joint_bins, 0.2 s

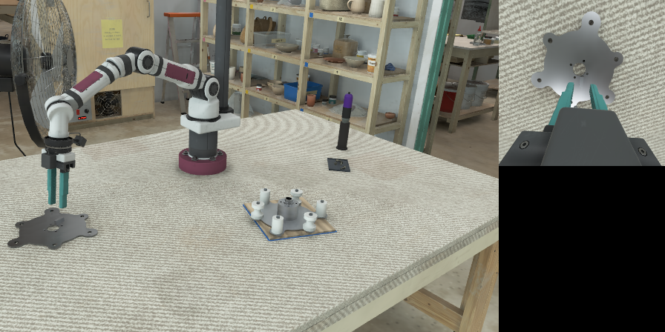R joints 76 62 55 -16 65 -27, 143 -558 828, 6 -13 -99, -92 -39 0, 29. Camera 1332 -920 1419, -70 60 -37, 63 77 6

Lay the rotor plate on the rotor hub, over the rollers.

128 130 127 128 127 128 92
